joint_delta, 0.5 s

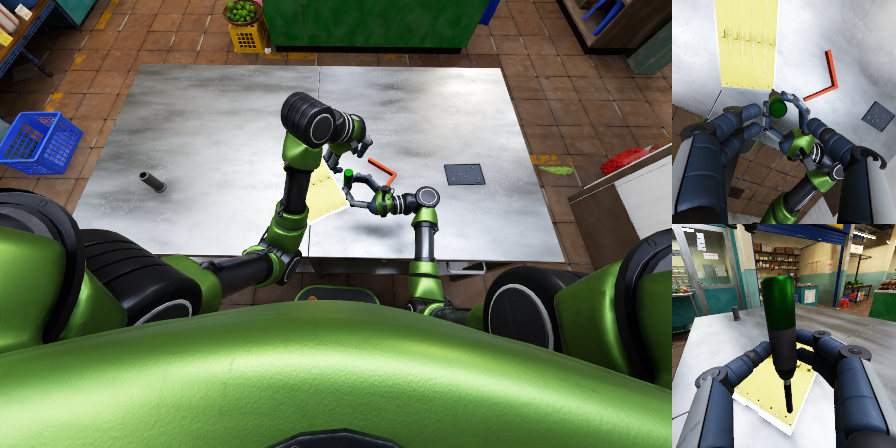R joints 4 -5 96 88 -105 -1, 478 -19 922, 50 87 -2, 87 -50 5, 23, tips 0 -21 145, 12 19 146, -12 19 146. L joints -25 16 132 22 -101 156, 479 -9 1050, 18 -8 -98, 49 -85 16, 50, tips 0 34 145, 12 -33 146, -12 -33 146. Torso joints 597. Base. Camera 89 3 1577, 36 2 -93, 6 -100 0

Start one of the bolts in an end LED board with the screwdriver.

R498511451513497484485t500521491i500483494m500483493 L500500500500500500500t500500500i500500500m500500500 B500500500
